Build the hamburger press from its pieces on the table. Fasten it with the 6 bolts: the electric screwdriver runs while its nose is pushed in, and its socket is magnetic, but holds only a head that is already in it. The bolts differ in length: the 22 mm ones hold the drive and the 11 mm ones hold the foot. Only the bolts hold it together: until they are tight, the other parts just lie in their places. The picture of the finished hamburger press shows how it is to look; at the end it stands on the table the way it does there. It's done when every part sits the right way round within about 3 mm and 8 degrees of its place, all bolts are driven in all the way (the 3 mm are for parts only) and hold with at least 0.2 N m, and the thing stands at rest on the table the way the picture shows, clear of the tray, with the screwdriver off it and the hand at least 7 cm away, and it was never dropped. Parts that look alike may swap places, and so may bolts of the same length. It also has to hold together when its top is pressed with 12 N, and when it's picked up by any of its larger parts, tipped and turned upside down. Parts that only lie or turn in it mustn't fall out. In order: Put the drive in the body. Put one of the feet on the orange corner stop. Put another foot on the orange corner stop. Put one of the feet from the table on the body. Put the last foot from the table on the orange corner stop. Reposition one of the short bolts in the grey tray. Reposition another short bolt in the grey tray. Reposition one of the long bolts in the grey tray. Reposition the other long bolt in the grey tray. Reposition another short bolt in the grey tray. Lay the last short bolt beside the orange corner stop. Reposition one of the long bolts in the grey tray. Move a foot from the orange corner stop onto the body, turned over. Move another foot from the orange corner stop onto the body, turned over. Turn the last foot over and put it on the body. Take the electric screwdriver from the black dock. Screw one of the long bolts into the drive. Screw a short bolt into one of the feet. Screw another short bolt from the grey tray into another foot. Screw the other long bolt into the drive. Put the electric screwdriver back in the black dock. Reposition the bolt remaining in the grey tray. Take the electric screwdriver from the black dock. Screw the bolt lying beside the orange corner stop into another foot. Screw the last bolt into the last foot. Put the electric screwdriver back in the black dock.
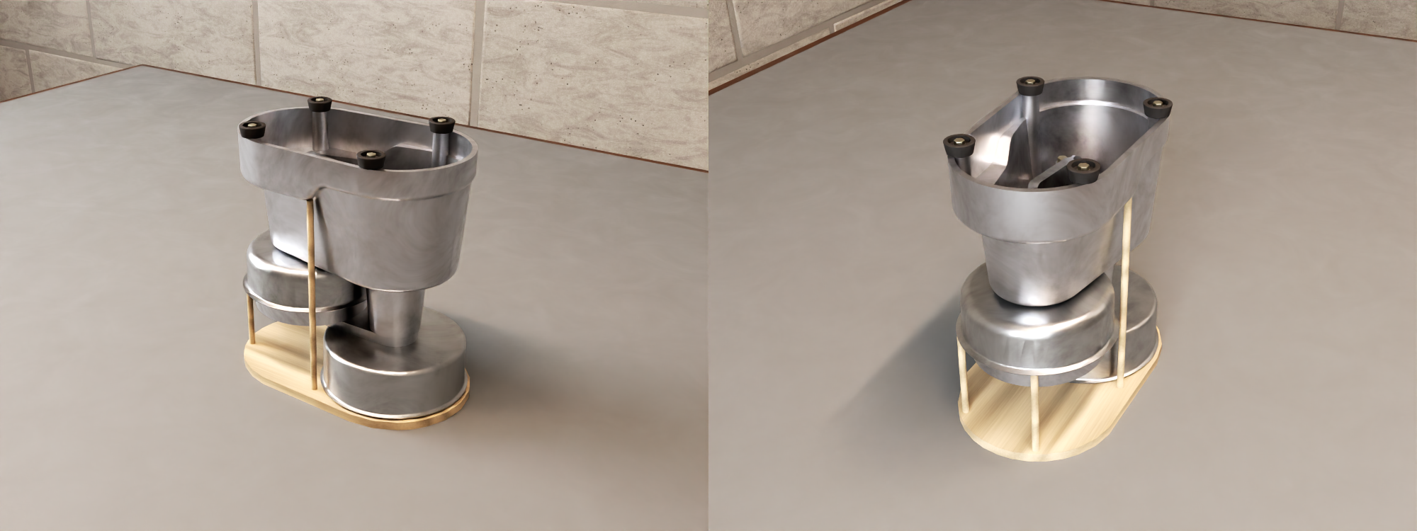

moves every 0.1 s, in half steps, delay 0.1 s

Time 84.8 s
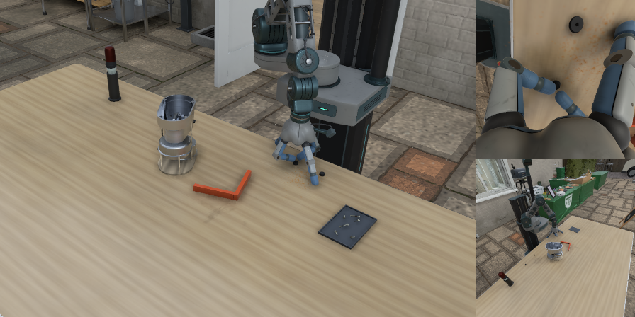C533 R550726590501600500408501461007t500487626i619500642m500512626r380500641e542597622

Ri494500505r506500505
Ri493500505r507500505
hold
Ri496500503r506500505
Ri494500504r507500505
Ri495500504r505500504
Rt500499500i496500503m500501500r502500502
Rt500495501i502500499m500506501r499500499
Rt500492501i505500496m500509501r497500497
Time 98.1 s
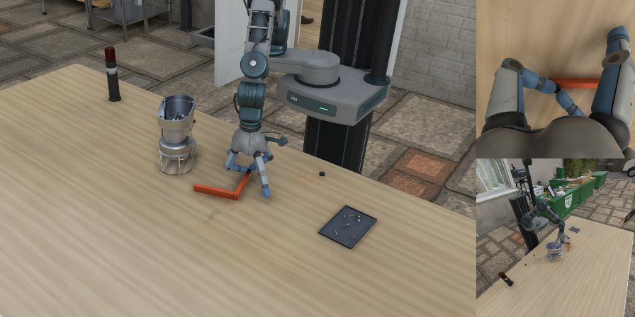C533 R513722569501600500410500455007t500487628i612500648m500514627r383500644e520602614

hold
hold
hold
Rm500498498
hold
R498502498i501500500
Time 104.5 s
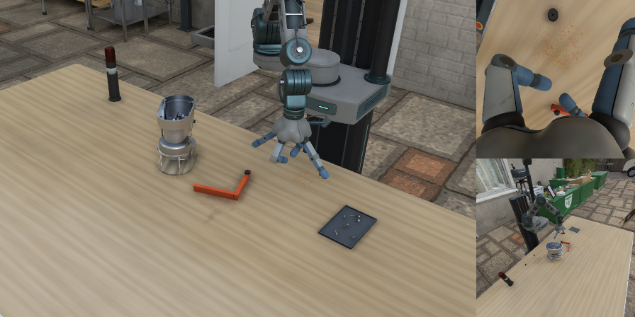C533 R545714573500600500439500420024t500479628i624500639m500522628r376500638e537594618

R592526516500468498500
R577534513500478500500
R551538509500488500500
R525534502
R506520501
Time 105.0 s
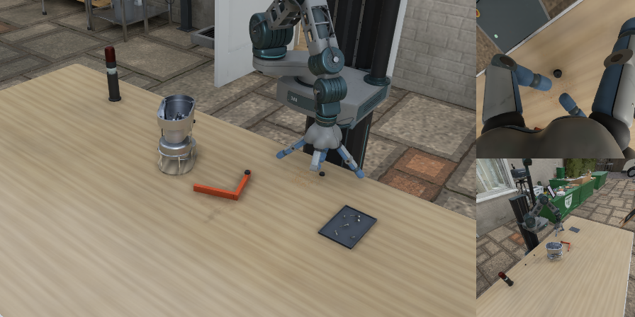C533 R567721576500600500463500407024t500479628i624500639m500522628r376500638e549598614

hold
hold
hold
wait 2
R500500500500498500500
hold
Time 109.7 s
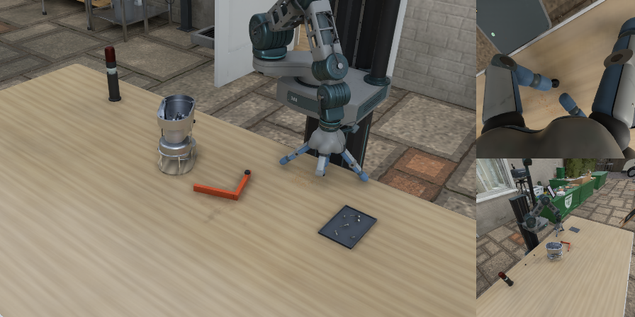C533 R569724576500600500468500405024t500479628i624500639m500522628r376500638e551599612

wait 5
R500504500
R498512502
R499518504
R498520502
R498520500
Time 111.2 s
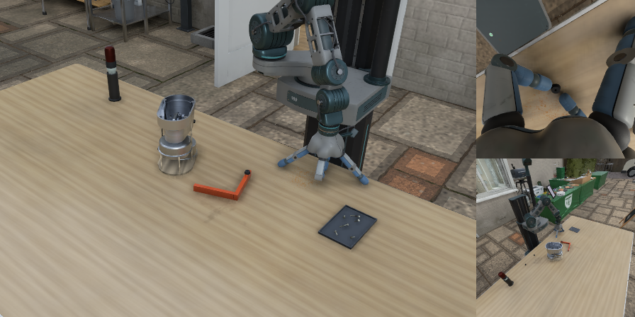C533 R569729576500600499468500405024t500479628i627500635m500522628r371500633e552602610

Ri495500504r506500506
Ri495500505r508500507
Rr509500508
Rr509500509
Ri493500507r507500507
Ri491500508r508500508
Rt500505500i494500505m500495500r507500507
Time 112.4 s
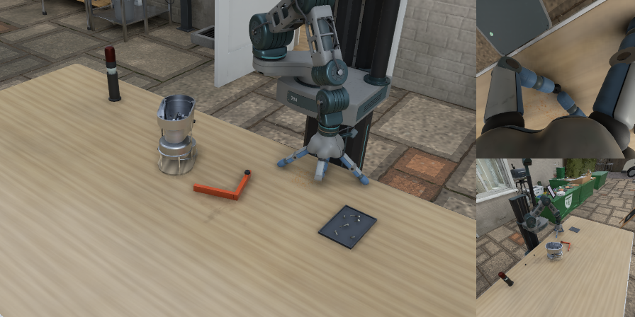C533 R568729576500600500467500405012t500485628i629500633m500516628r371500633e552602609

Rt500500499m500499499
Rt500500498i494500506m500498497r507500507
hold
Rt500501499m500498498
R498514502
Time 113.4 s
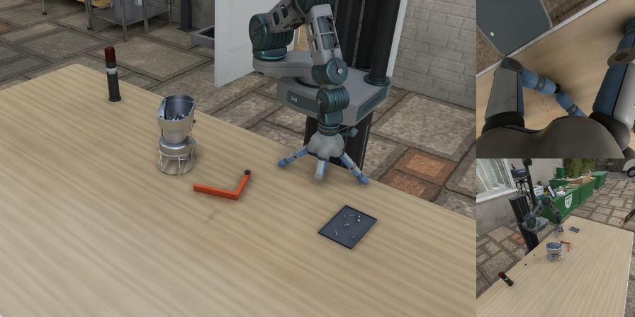C533 R568728576500600500467500405008t500487627i627500635m500514627r374500636e552601610

R500474500i494500506r507500507e492488518
R500474500i493500506
R500480500
hold
Ri497500502
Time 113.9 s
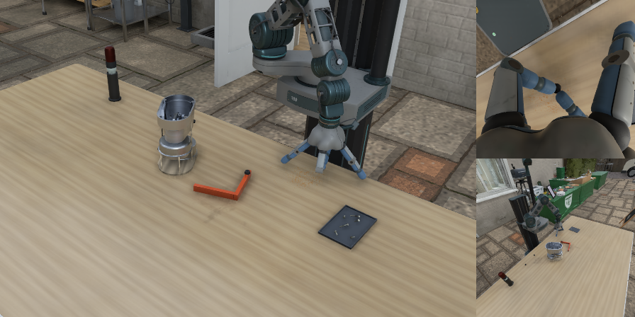C533 R568722576500600500468500405008t500487627i618500644m500514627r382500644e550598614

Ri497500502
Ri497500502
Ri496500503
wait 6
Rt500501500
hold
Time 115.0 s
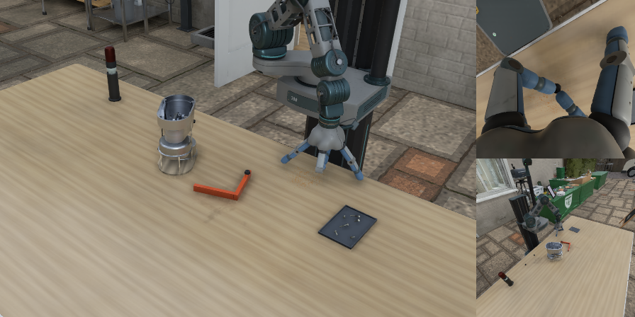C533 R568722576500600500468500405008t500487627i611500648m500514627r382500644e550598614

hold
hold
hold
R500498500
R496486499500502500500t500501499
R489472496500504500500
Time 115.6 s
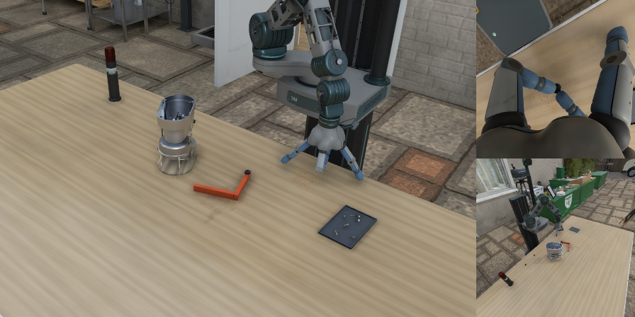C533 R568722576500600500467500405008t500487627i611500648m500514627r382500644e550598614

R465462492500512500500
R439460485502520500500
R415466478502532500500
R402476473500542500500
R393486473500548500500
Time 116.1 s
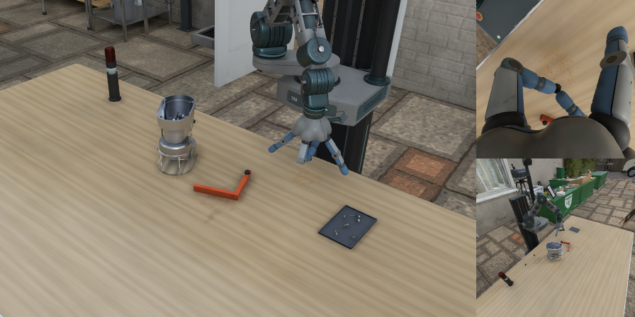C533 R554713573501600500450501413008t500487627i611500648m500514627r382500644e542593618

R389492474500550500500
R389498472500550502500e450516497
R389504472500548502500
R393510471500544500500
R399516472500536500500
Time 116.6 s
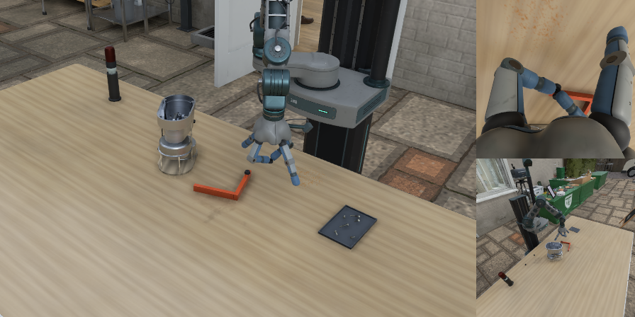C533 R525712565501600500417501444008t500487627i611500648m500514627r382500644e528596617

R424532480500522502500
R452542488498510502500
R479540497
R494530499
R502518500
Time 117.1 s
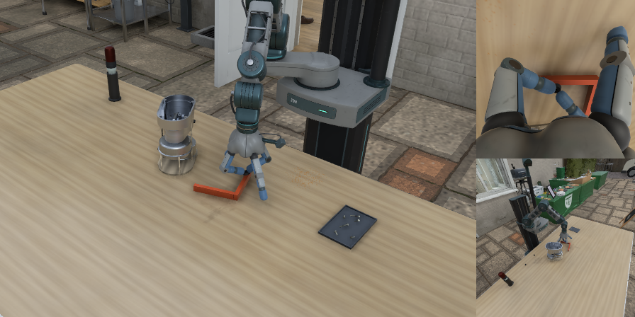C533 R510720562501600500410501456008t500487627i611500648m500514627r382500644e519603611

hold
hold
hold
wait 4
Rm500499500
R498504500i501500499
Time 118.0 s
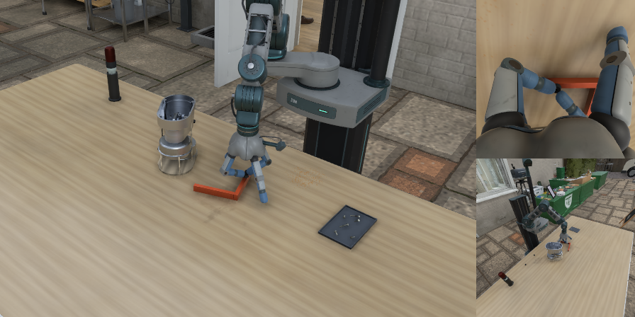C533 R511722562500600500410500456008t500487627i611500648m500514627r382500644e520604610

R496508501i502500498r499500499
R498510500i503500498
R500508500i503500498
Ri503500498r498500499
Ri503500498
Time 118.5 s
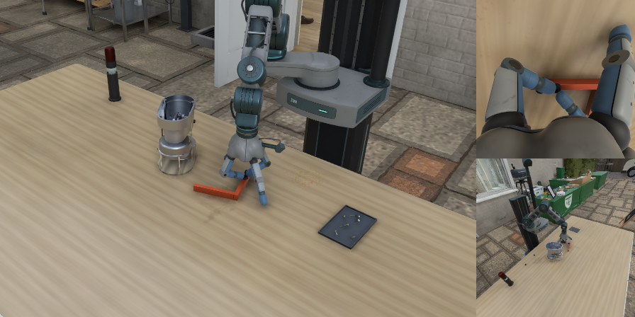C533 R510723562500600500410500456008t500487627i614500646m500514627r382500643e519605609

hold
Ri502500498r499500499
Ri503500498r499500499
hold
Ri501500499r499500499
Ri501500499
hold
Rt500501500m500499500
Rt500499500i500500501m500501500
Rt500497500m500503500r501500500
hold
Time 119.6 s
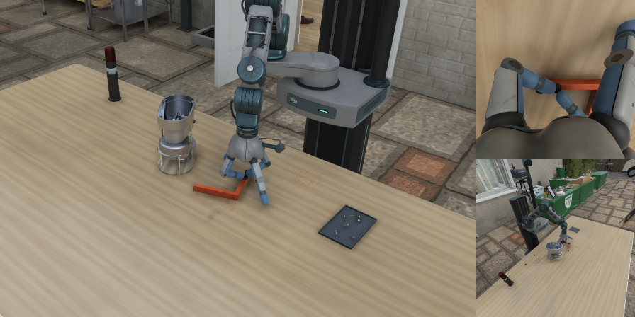C533 R510723562500600500410500456008t500487627i620500642m500514627r379500641e519605609

hold
Ri501500499
Ri503500497r497500498
Ri504500497r496500497
Rr497500498
Ri502500498r498500498
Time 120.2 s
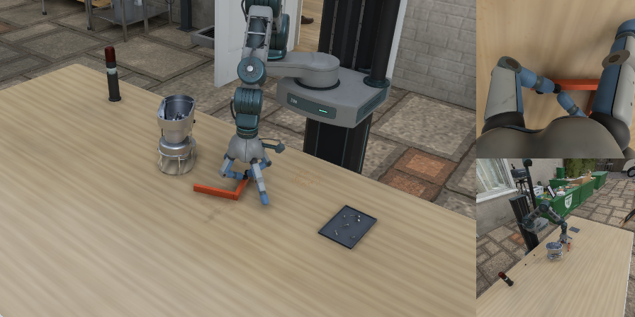C533 R510724562500600500410500456014t500484627i622500640m500517627r378500639e519605609

hold
Ri501500499
Ri501500499
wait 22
R500490500
R500478502t500497500m500502500
R500464510t500494500m500505500
R499454525
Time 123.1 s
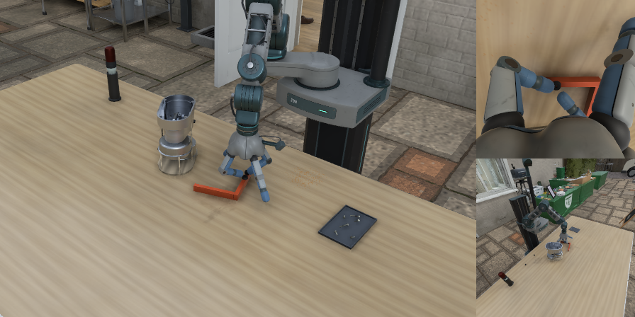C533 R510721562500600500410500456016t500483627i624500638m500517627r376500638e519603610

R496456554
R492466584
R484476602502502500500
R479484605
R473492607502502500500
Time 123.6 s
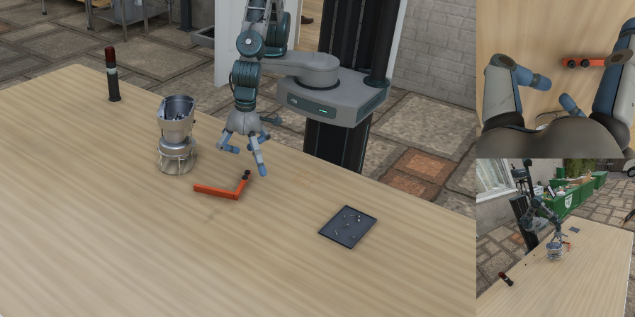C533 R508711581500600500410500456024t500478627i624500638m500521627r376500638e520594626

R469496608
R465498606500502498500
R462498605500504500500e495488575
R458500602502504500500
R454502597
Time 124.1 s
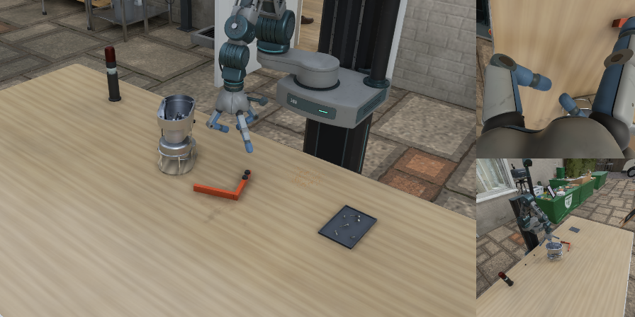C533 R500711609500600499409500458024t500478627i624500638m500521627r376500638e519588646

R447504592502502500500
R445508591
R438512590500504500500
R434516587
R429520584
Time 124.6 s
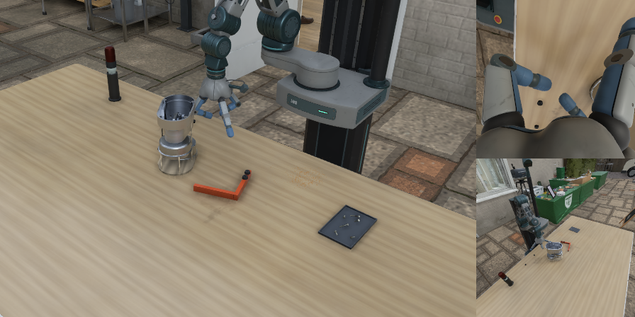C533 R485713634501600499408501460024t500478627i624500638m500521627r376500638e515587660

R429524578e461524536
R433532567502502502500
R443540556
R459540536
R477534517
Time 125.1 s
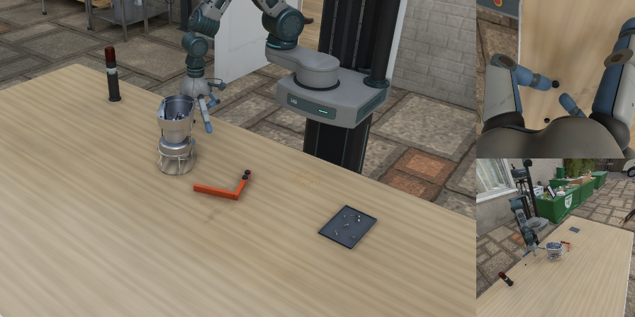C533 R468721652501600500408501461024t500478627i624500638m500521627r376500638e503594668

R491522504
hold
hold
hold
R502500500
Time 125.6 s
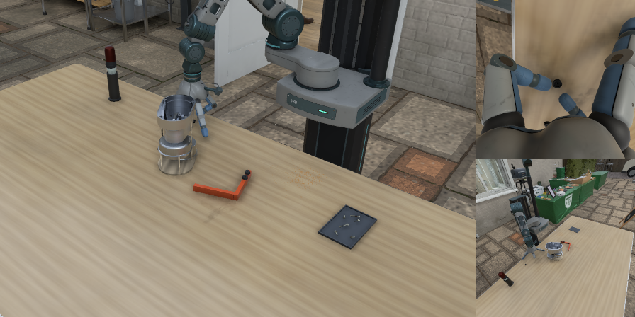C533 R466725653500600500408501461024t500478627i624500638m500521627r376500638e499597668

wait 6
R500502500
R499508496
R501514494
R501518494
R500518498
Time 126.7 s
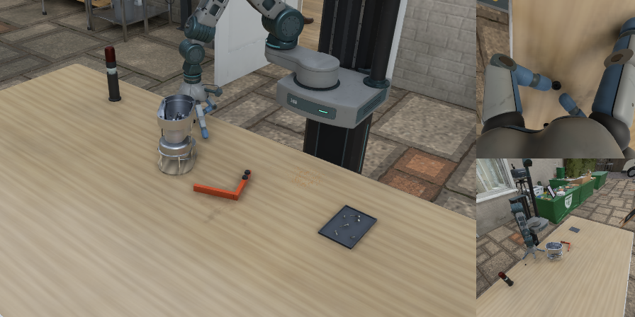C533 R467726652501600501408501461024t500478627i624500638m500521627r376500638e498598667

R500516500
R502518500500500500500
R502518500r503500503
hold
Ri496500503r505500505
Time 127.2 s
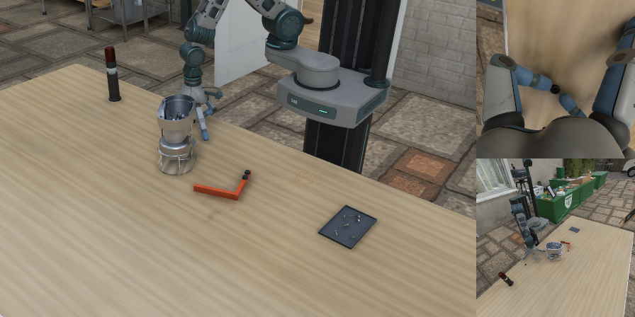C533 R467728652500600500408500461024t500478627i627500635m500521627r372500634e497600666

Ri496500504r505500505
Rr505500505
Rr506500506
Ri494500506r507500506
Rr507500507
Rt500505500i495500505m500495500r505500505
Ri496500504r504500504
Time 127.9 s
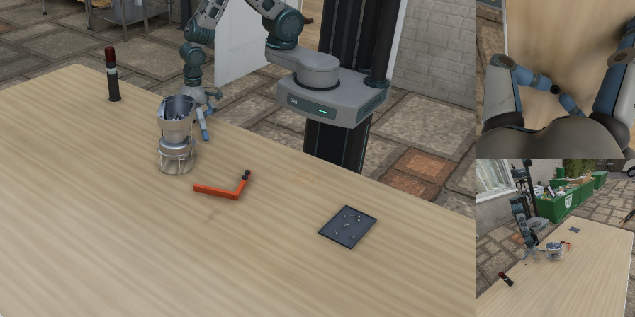C533 R467728652500600500408500461024t500478627i628500634m500521627r372500634e497600666

Rt500505500
Rt500505500m500495500
Rt500505500m500495500
Rt500505500m500495500
Rt500500499m500500499
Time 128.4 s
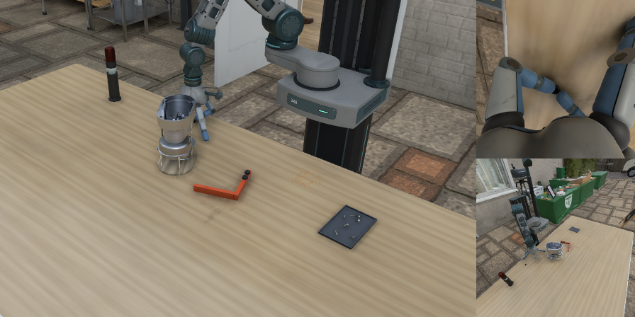C533 R467728652500600500408500461010t500486627i628500634m500515627r372500634e497600666

Rt500500499i494500506m500499499r506500506
Ri493500507m500499498r507500507
Rm500498499
R500510502t500501499
R500504500
R500496500r507500507
R500486500t500501500i493500507r507500507
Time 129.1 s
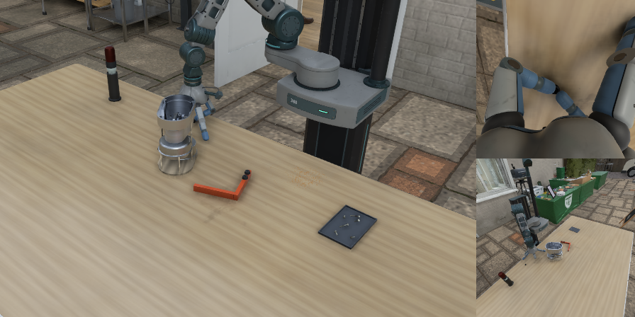C533 R467728652500600500408500461009t500486627i627500635m500514627r373500635e497599666

R500478500i493500507r507500507
R498470500i494500505r506500505
R500474500
hold
R500498500i497500502r504500503
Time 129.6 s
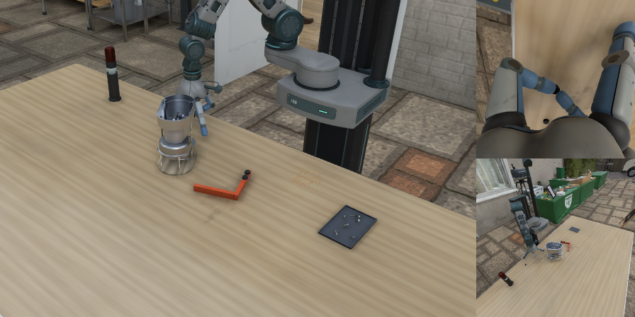C533 R466722652500600500408500461008t500487627i618500644m500514627r382500644e500596667

Ri496500503r505500503
Ri496500503
Ri496500503r503500502
hold
Rr501500501
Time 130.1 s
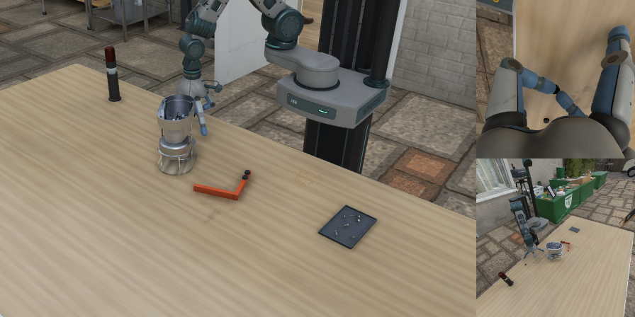C533 R466722652500600500408501461008t500487627i612500648m500514627r388500647e500596668

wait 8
R500492500
R500478500
R502458500500498500500
R499440496e540474522
R501422487500494500500
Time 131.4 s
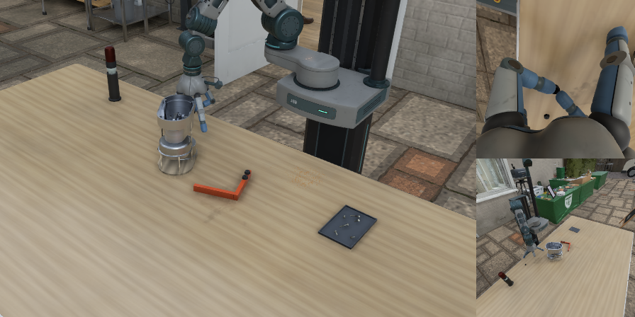C533 R466717652500600500408500461008t500487627i611500648m500514627r388500648e503593669

R503410477500492500500
R504408462500490498500
R505412452500490498500
R507420441500488500500
R508428426502488500500
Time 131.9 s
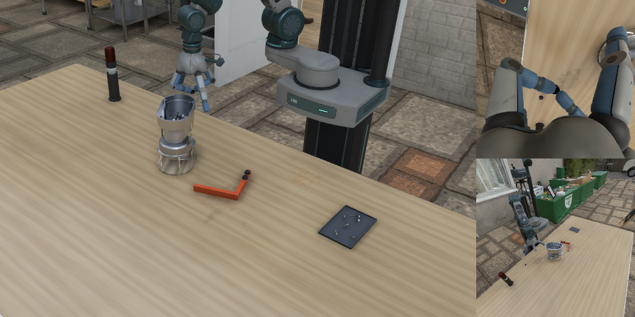C533 R467695645500600500411500454008t500487627i611500648m500514627r388500648e516584672

R509438414502488498500
R507448406500488498500
R507456404500488498500
R506460402500488500500
R506470402500490500500
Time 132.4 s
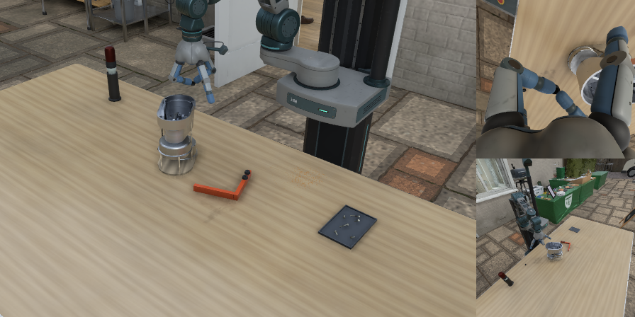C533 R469679623501600500417500445008t500487627i611500648m500514627r388500648e518582665

R507482406500494500500
R507502424500496500500
R506524454
R502534481
R501530496e493512495
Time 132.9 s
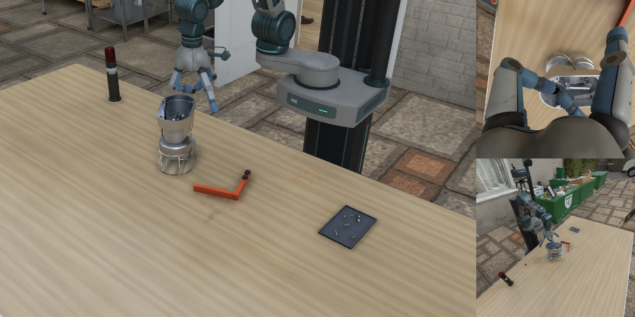C533 R471677602500600501420501440008t500487627i611500648m500514627r388500648e514584652

R500520500
hold
hold
hold
hold
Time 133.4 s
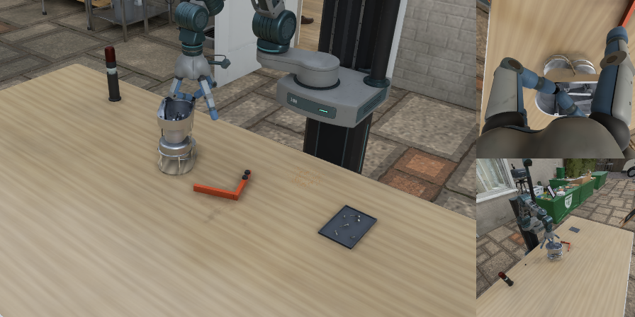C533 R471681601500600500420500440008t500487627i611500648m500514627r388500648e513586651

hold
hold
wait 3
R500504502i501500499r499500499
R500506502i502500498r498500499
R500506502i503500497r497500498
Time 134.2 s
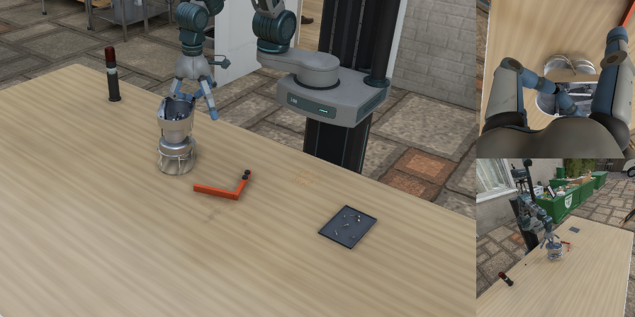C533 R471682602500600500420500440008t500487627i612500648m500514627r388500648e513586651

R500506502i504500497r497500498
Rr497500498
Ri503500498r497500498
Rr498500498
Ri502500499r498500498
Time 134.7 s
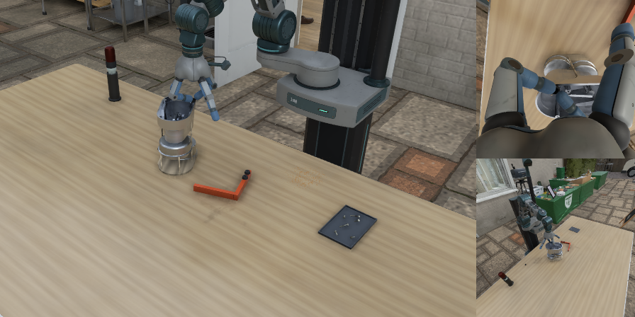C533 R471683602500600500420500440008t500487627i616500644m500514627r383500645e513586651

hold
Ri501500499
Ri501500499
hold
hold
R502500498
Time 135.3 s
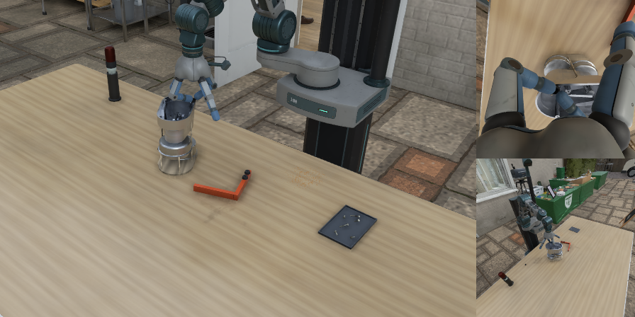C533 R471683602500600500420500440008t500487627i618500643m500514627r382500643e513586651

hold
hold
hold
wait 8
Rm500499500
Rt500499500m500501500
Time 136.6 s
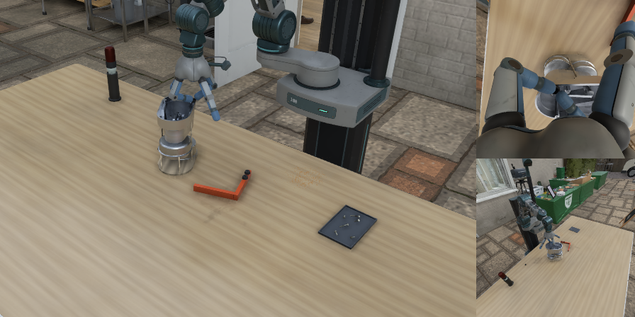C533 R471683602500600500420500440008t500487627i619500643m500514627r382500643e513586651

Rt500497500m500503500
Rt500494500m500506500
Rt500494500i502500498r497500498
Ri504500497m500504500r496500497
Ri504500496r496500496
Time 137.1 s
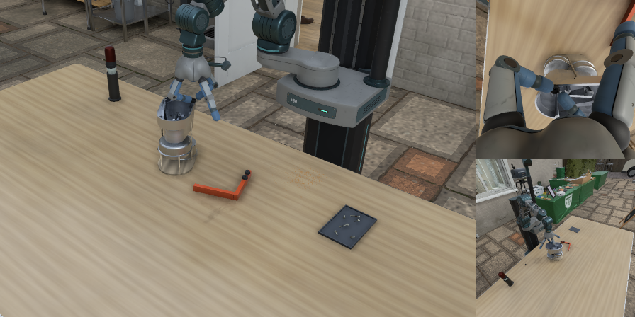C533 R471683602500600500420500440018t500481627i619500642m500518627r381500642e513586651

Rr497500497
Ri502500498
hold
hold
hold
Rm500500501
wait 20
R500494500
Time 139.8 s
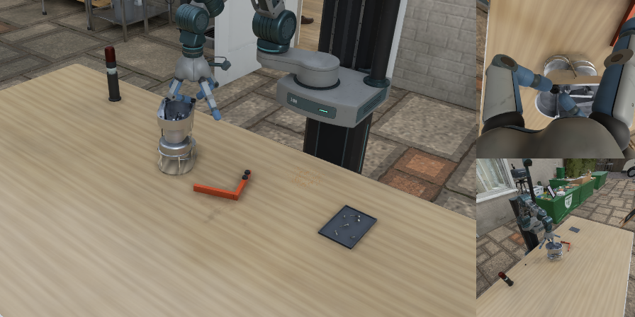C533 R471683602500600500420500440022t500480627i624500638m500520628r377500638e513586651

R498482500
R499470506t500499501m500501500
R501466522
R500474547t500499500
R499496576
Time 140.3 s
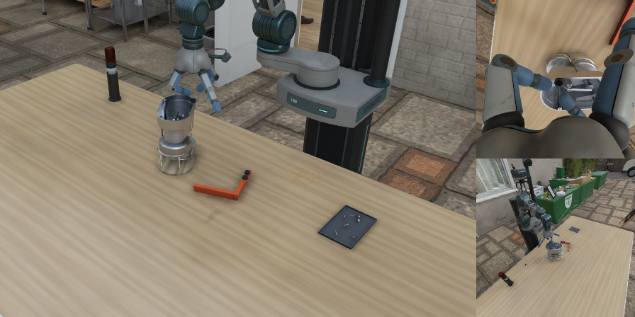C533 R471677605500600500420500440023t500479628i624500638m500521628r377500638e514585654

R495518595
R488534601500502500500
R479542597
R472548595
R468552592
